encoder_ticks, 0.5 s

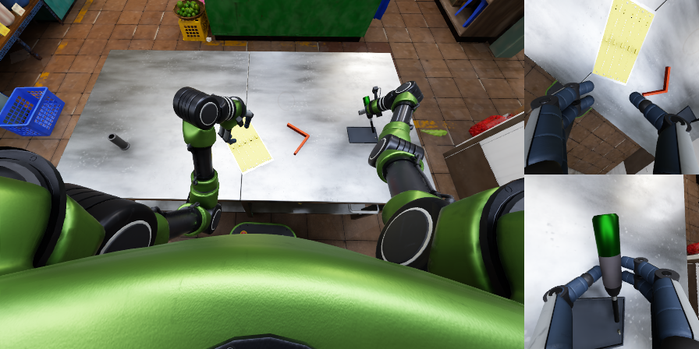R joints 27 46 39 31 -82 33, 754 -499 832, 53 -22 -82, 17 -92 36, 23, tips 0 -21 145, 12 19 146, -12 19 146. L joints -12 8 144 21 -105 160, 448 102 1045, 17 -3 -99, 70 -70 14, 50, tips 0 34 145, 12 -33 146, -12 -32 146. Torso joints 597. Base. Camera 91 1 1577, 36 2 -93, 6 -100 0
2359,2576,2491,2400,1115,2426,23,0,-21,145,12,19,146,-12,19,146,1909,2136,3686,2284,849,3867,50,0,34,145,12,-33,146,-12,-32,146,597,0,0,2048

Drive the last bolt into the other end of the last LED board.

2366,2555,2527,2391,1096,2430,8,0,0,136,12,2,140,-12,3,139,1909,2136,3687,2284,849,3867,50,0,33,145,12,-32,146,-12,-33,146,597,0,0,2048
